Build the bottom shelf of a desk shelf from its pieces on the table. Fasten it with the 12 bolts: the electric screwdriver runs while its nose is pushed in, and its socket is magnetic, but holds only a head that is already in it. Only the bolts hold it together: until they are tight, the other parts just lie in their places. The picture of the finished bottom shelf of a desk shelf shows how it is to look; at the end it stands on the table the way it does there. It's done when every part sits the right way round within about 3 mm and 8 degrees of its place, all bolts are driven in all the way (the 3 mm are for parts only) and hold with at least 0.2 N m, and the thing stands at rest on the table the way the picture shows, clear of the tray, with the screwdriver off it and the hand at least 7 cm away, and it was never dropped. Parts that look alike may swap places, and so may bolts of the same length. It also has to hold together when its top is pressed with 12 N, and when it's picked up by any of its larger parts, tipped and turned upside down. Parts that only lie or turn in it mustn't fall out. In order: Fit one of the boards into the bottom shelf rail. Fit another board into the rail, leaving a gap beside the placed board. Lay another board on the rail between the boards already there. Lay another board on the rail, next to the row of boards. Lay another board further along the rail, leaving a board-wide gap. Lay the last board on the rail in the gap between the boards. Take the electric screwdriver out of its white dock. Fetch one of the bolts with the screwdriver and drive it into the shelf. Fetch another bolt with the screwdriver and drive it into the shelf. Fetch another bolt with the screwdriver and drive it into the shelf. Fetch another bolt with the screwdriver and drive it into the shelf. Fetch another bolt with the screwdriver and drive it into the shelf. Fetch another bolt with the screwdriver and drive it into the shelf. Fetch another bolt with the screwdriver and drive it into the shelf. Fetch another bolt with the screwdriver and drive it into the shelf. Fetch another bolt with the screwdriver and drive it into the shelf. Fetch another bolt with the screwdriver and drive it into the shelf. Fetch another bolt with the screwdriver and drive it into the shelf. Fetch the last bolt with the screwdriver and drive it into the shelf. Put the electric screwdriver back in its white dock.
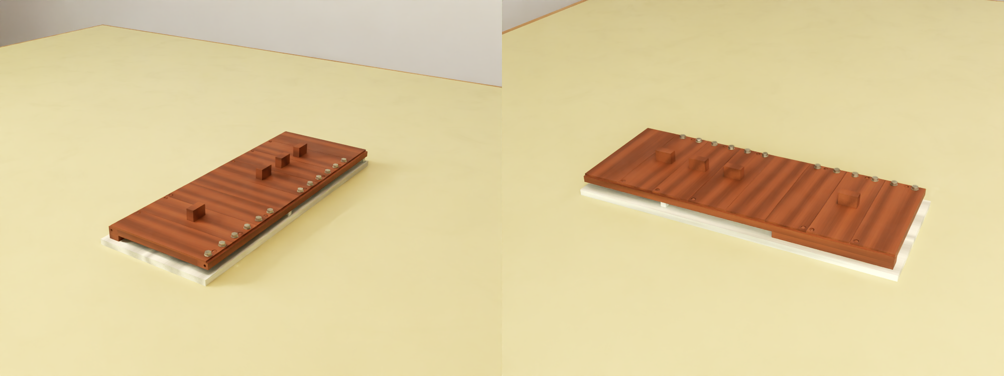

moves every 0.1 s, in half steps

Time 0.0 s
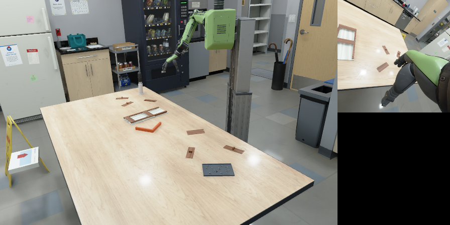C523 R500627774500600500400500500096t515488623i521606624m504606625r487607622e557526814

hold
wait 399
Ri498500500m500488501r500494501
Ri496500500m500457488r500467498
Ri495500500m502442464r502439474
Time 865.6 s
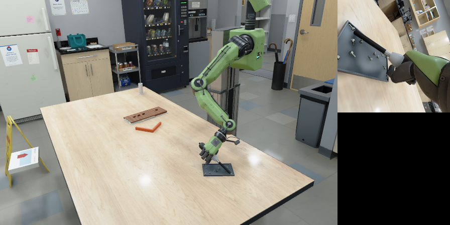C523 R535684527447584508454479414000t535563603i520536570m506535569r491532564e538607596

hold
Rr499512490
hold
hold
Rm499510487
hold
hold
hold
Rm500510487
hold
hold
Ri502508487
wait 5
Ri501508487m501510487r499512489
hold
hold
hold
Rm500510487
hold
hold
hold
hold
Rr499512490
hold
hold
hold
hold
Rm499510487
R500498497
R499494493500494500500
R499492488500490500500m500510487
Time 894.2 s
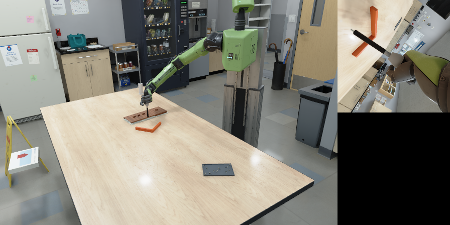C523 R443648659426507433567505426000t535563603i520536570m505535569r491532563e515602734

R506496488 B500500423
R506494485 B500500426
R506494482 B500500429
R506494482 B500500434
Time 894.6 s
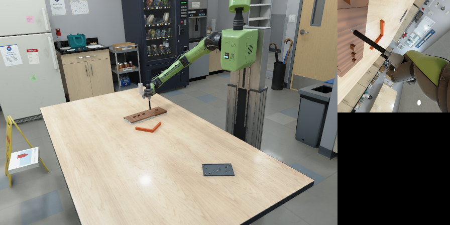C523 R444647693414507450550505414000t535563603i520536570m505535569r491532563e530602755

R507492479 B500500438
R506492478502498499500 B500500442
R506492478 B500500446
R504492476 B500500452
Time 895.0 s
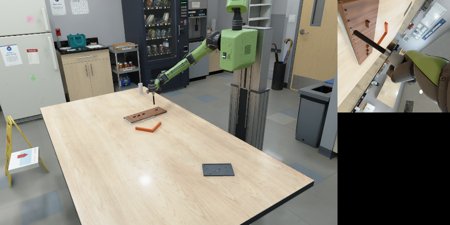C523 R449647714408507463538505408000t535563603i520536570m505535569r491532563e544602769

R503488475 B500500457
R505488474500498500500 B500500462
R505488474 B500500467
R502490473m501510488 B500500473
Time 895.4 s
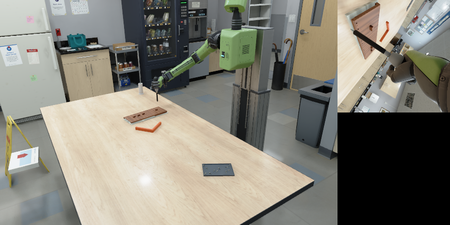C523 R455644728404506474527505404000t535563603i520536570m505535569r491532563e556602776

R502488473 B500500479
R502488473500498497500 B500500485
R504488472 B500500491
R504488472500496500500
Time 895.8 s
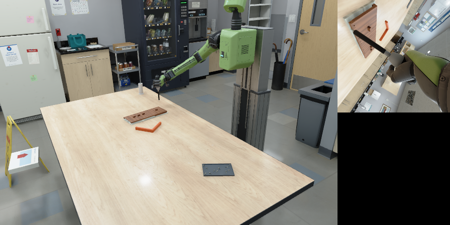C523 R458642730403507477524505403000t535563603i520536570m506535569r491532563e561601779

R503488475m500510488
R502490480
R503492488
hold
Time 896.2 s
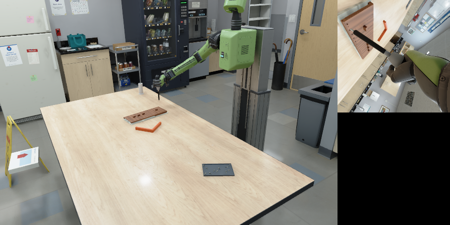C523 R458640726403506475525505403000t535563603i520536570m506535569r491532563e561601780

hold
Rm499510488
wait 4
Rm500510488
hold
R502500499
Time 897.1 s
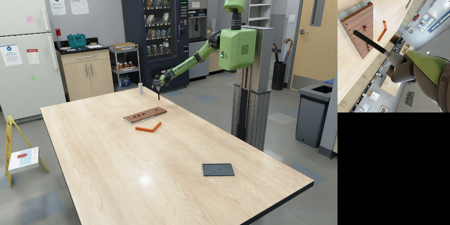C523 R458640725403506475525505403000t535563603i520536570m505535569r491532563e561601779

R502508499500504500500
R500518497500510500500
R500524497499512498500
R502524496499510498500
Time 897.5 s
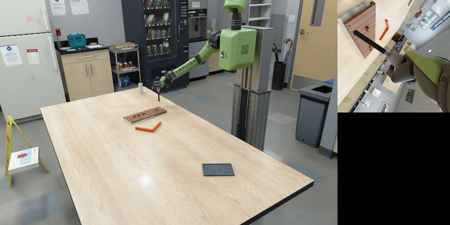C523 R458644725402506480520504402000t535563603i520536570m505535569r491532563e563605778

R503516498499506498500
hold
R500498500502500499500
R500498500
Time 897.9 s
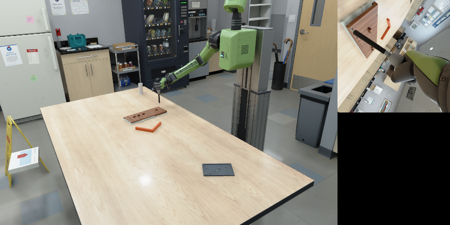C523 R458646725402506483517504402000t535563603i520536570m505535569r491532563e564607776

hold
hold
Rm501510488
hold
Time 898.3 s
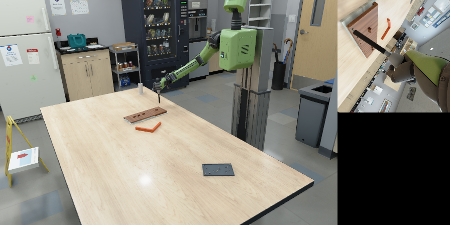C523 R458646725402506483517504402000t535563603i520536570m506535569r491532563e564607777

hold
Rm500510488
hold
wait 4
Ri501508488
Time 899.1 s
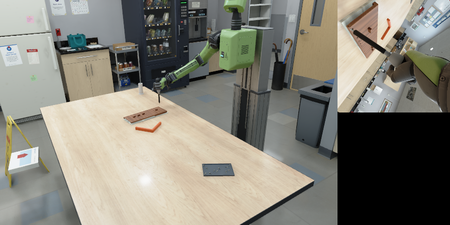C523 R458646725402506483517504402000t535563603i520536570m506535569r491532563e564607777

hold
hold
hold
Rm499510488
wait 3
Rm500510488
hold
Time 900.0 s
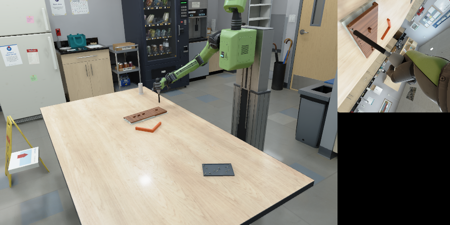C523 R458646725402506483517504402000t535563603i520536570m505535569r491532563e564607777

hold
hold
hold
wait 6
Rm501510488
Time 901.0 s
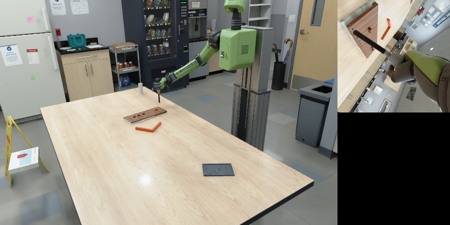C523 R458646725402506483517504402000t535563603i520536570m506535569r491532563e564607777

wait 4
Rr500512490
Rm500510488
Ri502508488
hold
hold
Rr498512491
Rm499510489
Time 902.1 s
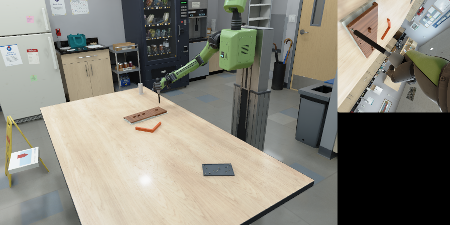C523 R458646725402506483517504402000t535563603i520536570m506535569r491532563e564607777

hold
hold
Ri501508487m500510488
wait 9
Rr499511490
hold
hold
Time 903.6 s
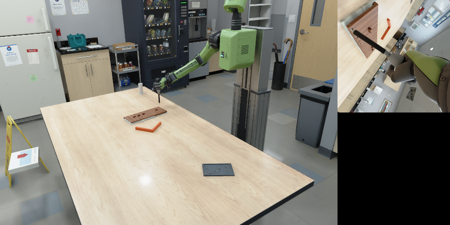C523 R458646725402506483517504402000t535563603i520536570m505536569r491532563e564607777

hold
hold
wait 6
Rm500510487
Ri501508487
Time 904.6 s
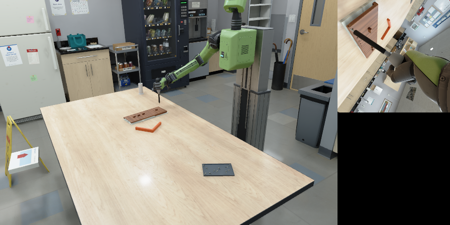C523 R458646725402506483517504402000t535563603i520536570m505535569r491532563e564607777

hold
Rr499512491
hold
R499500496500502500500
R495502491497506500500
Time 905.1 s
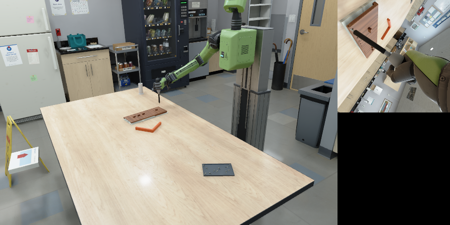C523 R458646725401506484517504401000t535563603i520536570m505535569r491532563e564608776

R492504486497510500500m500510488
R491504485500510500500
R491504485500512500500
R491504485499512498500
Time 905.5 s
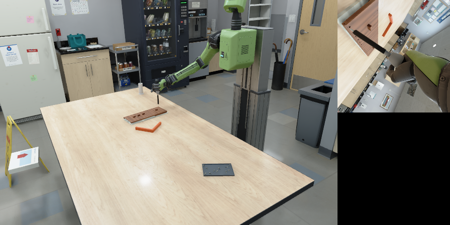C523 R457647723401505490510504401000t535563603i520536570m505535569r491532563e565613773

R493506488499510498500
R498510494502506499500
R502510499502504499500
hold
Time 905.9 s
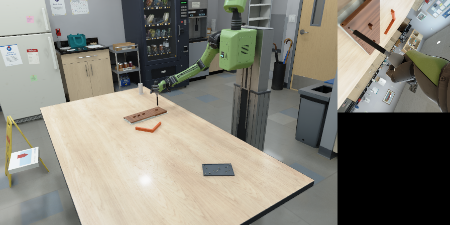C523 R455649721400505497503503400000t535563603i520536570m505535569r491532563e566616770

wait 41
Rm500510489
hold
Rr498512491
hold
hold
Rm500510488
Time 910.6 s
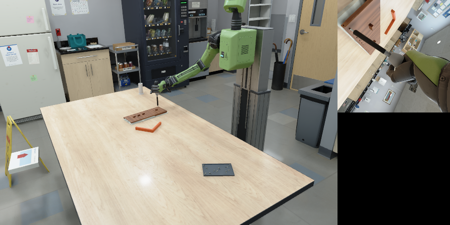C523 R455649721400505497503503400000t535563603i520536570m505536569r490532563e566616770

hold
Rr499512491
hold
hold
hold
hold
hold
hold
hold
hold
Rr499512491
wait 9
Rm500510487
Rr500511490
hold
hold
hold
Rr499512491
hold
hold
hold
hold
hold
hold
Rm500510488r498511491
hold
hold
hold
R500500500
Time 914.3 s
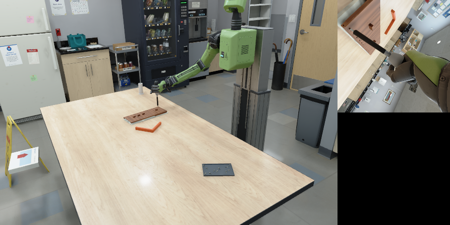C523 R455649721400505497503503400000t535563603i520536570m505535569r491532563e566616770

R500502500
R500502500500502497500
R498502501
R500500500500502500500
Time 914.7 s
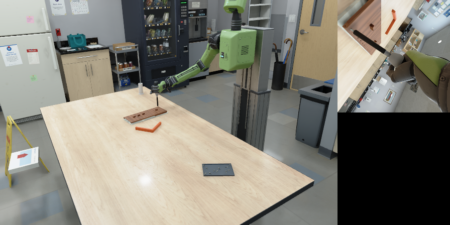C523 R455650722400506498503504400000t535563603i520536570m505535569r491532563e566617770

R503500498
hold
R504498499r499512491
R504498502
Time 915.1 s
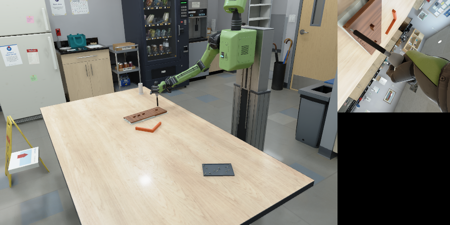C523 R455650721400505498502504400000t535563603i520536570m505535569r491532563e566617769

R501498504
hold
R497498500
hold
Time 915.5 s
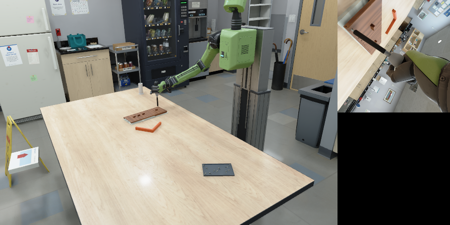C523 R455650722400505498502503400000t535563603i520536570m505535569r491532563e566617769

R500500497
hold
R502500499
hold
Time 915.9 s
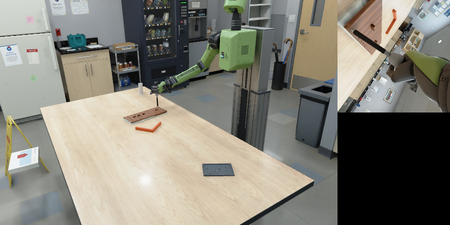C523 R455651722400505498502503400000t535563603i520536570m505535569r491532563e566618769

hold
hold
hold
hold
hold
Ri502507487
Rr500512490
hold
hold
hold
Rr499512491
hold
hold
Ri501508487r498512491
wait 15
Ri501508487
hold
hold
hold
hold
hold
hold
hold
hold
hold
hold
Rr499511490
hold
hold
Ri501508488
hold
hold
hold
hold
hold
hold
Rr499512491
hold
hold
hold
hold
hold
hold
hold
Rm499510489
hold
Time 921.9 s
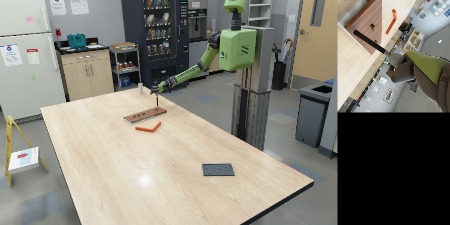C523 R455651722400505498502504400000t535563603i520536570m505535569r491532563e566618769

hold
hold
Rm500510488
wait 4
R503500500
hold
R503502500m501510488
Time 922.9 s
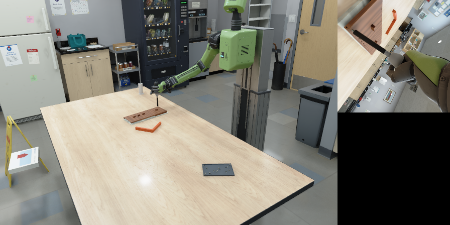C523 R455651722400505498502504400000t535563603i520536570m505536569r491532563e566618769

hold
R502500499499502498500
R500500497
R502500496m500510488
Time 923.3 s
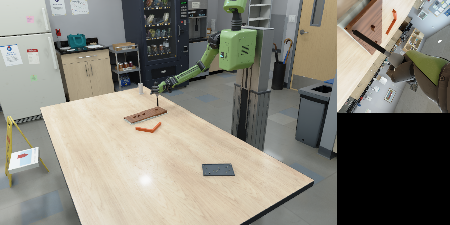C523 R455651722400505499502503400000t535563603i520536570m506536569r491532563e567618769

hold
R500500500500502500500
R496502505
R495502506
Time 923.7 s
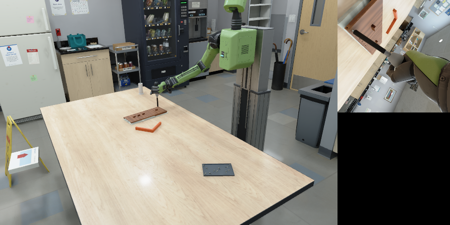C523 R455651722400505500501503400000t535563603i520536570m506536569r491532563e567618768

hold
R498500501
R507498499502496499500
R510498497i502507487
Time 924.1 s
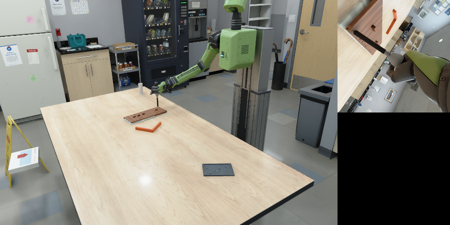C523 R456651722400506499502503400000t535563603i520536570m506536569r491532563e567617769

R507498499501496502500
R500500497500500500500
R492502496500506500500
R489502496502506499500
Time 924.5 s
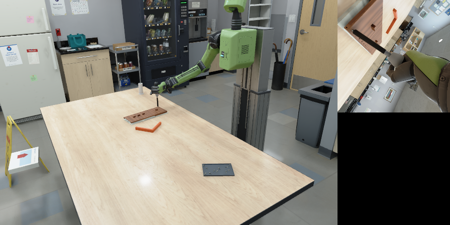C523 R455651722400505500500503400000t535563603i520536570m506536569r491532563e567618768

Rm499510487
R497502500
R501502502498498501500
R502500503498496501500i501508487
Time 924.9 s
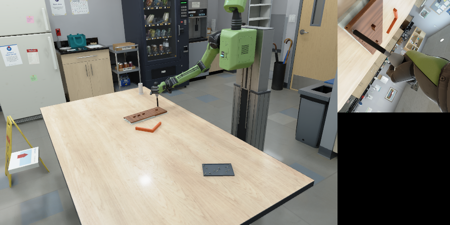C523 R455651722400506500500503400000t535563603i520536570m505535569r491532563e567618768

hold
hold
Rm500510488
hold
hold
hold
hold
hold
Rm501510488
hold
hold
Ri501508488
hold
hold
Rm500510488
hold
hold
hold
hold
hold
hold
Rm499510488
hold
hold
hold
hold
Rm500510488
hold
hold
hold
hold
hold
hold
hold
Rm501510488
hold
hold
hold
hold
Rm500510488
hold
hold
hold
hold
hold
hold
hold
hold
Rm499510488
hold
hold
Rm500510488
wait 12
Ri502507487
Rm501510488
hold
hold
R500502500
Rm500510488
hold
hold
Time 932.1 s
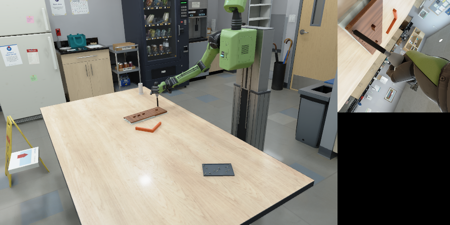C523 R455651722400506500501503400000t535563603i520536570m505535569r491532563e567618768

hold
Ri501508487
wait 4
Rm499510488
hold
hold
hold
Rm500510488
R497504500
R497506500500502500500
R497508500500504500500
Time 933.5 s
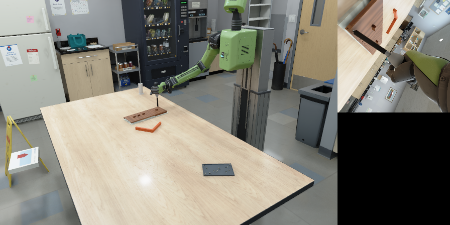C523 R455652722400506500500503400000t535563603i520536570m505535569r491532563e566619768

R498508501501504502500
R500510500
hold
R498508501
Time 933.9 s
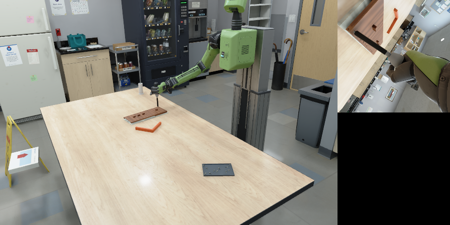C523 R455652722400506501499503400000t535563603i520536570m505535569r491532563e567619768

hold
Rm501510488
hold
hold
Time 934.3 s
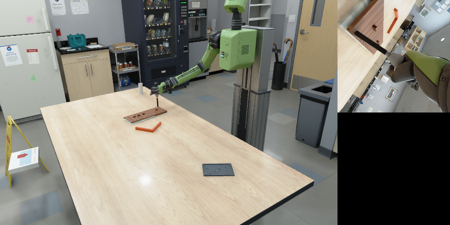C523 R455652722400506501499503400000t535563603i520536570m506535569r491532563e567619768

R498508501
hold
Rm500510488
hold
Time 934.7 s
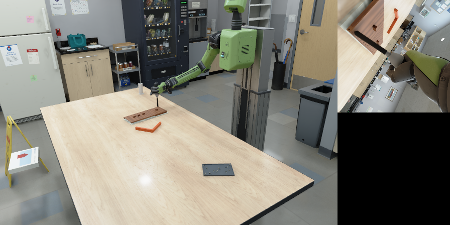C523 R455653722400506501499503400000t535563603i520536570m506535569r491532563e567619768

R497508500501502502500
hold
Rr500511490
hold
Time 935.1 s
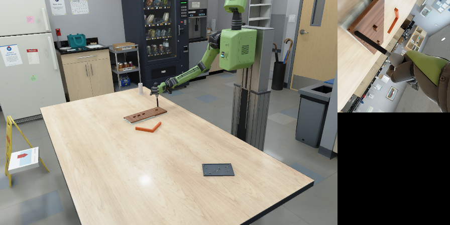C523 R455653722400506502498504400000t535563603i520536570m506535569r491532563e567619767

Ri501508488
hold
R498508501
hold
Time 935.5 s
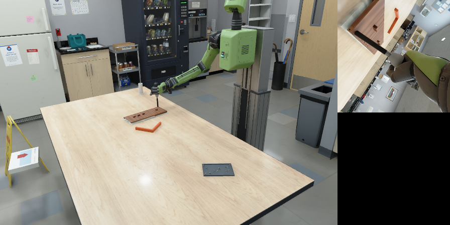C523 R455653722400506502498504400000t535563603i520536570m506535569r491532563e567619767

hold
Rr499512491
hold
hold
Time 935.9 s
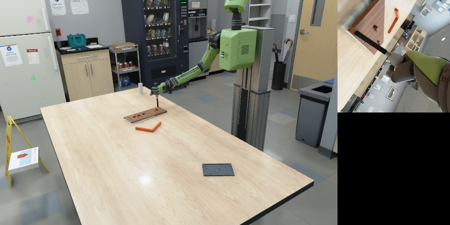C523 R455653722400506502498504400000t535563603i520536570m506535569r491532563e567619767

R499508498
hold
hold
hold
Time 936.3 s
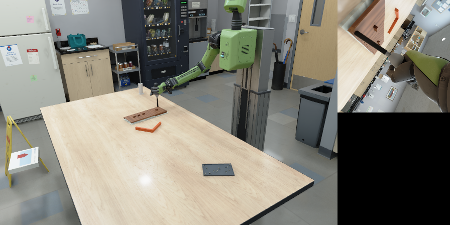C523 R455653722400506502498504400000t535563603i520536570m506535569r491532563e567620767

hold
hold
Ri501507487r498511490
hold
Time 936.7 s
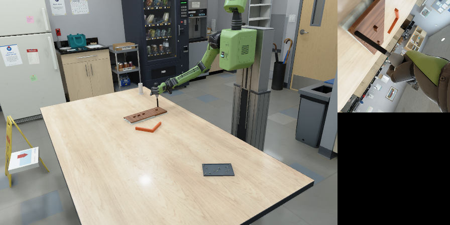C523 R455653722400506502498504400000t535563603i520537570m506536569r491532563e567619767

Rm499510488
Rr499511490
hold
hold
